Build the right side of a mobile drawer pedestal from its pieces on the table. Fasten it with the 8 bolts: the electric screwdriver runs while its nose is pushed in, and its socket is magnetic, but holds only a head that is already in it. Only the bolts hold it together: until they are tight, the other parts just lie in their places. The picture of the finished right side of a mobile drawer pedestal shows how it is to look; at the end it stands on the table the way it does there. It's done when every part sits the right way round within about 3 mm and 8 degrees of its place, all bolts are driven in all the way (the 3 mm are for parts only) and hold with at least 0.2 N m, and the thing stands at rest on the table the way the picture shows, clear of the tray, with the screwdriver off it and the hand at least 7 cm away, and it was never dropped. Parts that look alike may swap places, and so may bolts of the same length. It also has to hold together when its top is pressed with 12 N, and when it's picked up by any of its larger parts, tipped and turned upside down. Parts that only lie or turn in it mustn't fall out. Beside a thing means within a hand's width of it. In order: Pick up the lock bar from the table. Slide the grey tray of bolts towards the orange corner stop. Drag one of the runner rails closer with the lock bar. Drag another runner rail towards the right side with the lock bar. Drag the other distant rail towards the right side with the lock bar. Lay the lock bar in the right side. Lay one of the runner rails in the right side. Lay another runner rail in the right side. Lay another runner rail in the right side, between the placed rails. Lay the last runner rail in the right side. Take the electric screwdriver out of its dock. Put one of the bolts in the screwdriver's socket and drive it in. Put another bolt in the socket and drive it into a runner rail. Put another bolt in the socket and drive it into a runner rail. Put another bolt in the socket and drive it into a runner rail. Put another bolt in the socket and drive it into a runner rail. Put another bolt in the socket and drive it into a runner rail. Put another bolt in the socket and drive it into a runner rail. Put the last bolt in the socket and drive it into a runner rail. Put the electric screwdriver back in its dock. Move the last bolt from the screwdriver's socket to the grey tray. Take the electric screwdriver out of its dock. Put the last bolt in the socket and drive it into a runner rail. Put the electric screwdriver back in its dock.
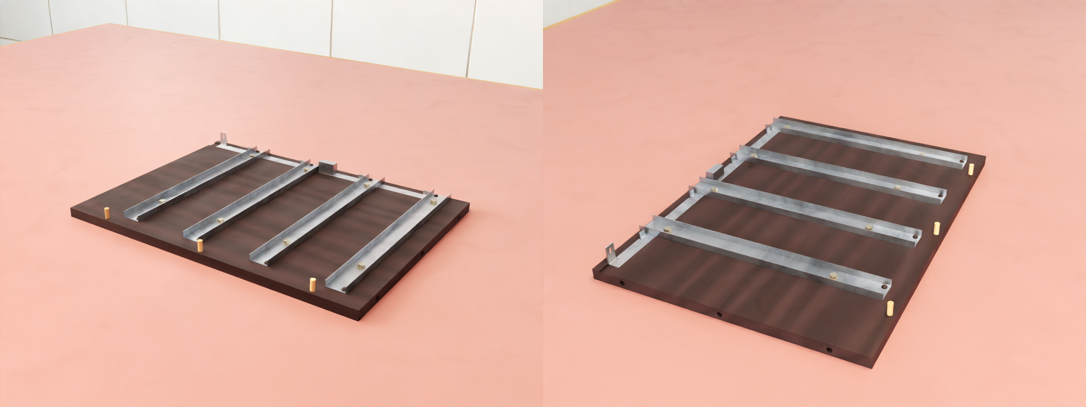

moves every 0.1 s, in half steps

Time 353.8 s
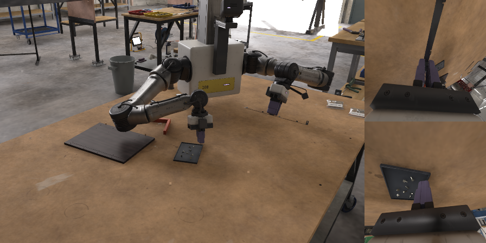C525 R522665558507596474597499524000e440645572 L593635562471587459448450431007e665619631

R499446497e497438483
R498458499
R500478500
hold
hold
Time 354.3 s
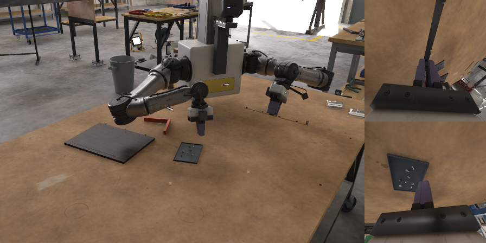C525 R522657558508596475597499524000e440636570 L593635562471587460448450431007e665619631

hold
hold
hold
hold
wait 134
R500500500500500500532
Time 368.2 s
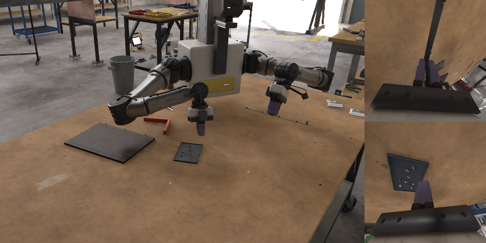C525 R521657558507596474597499524000e440636570 L593635561471587459448450431007e665619631

R501498503505504498500 L502500501504496502500
R504494506511510496500 L503502504508490506500
R507490508518516491500 L505504507513480511500
R512488512524522487500 L508508511519472516500
R517482515533532483500 L510510516526462519500
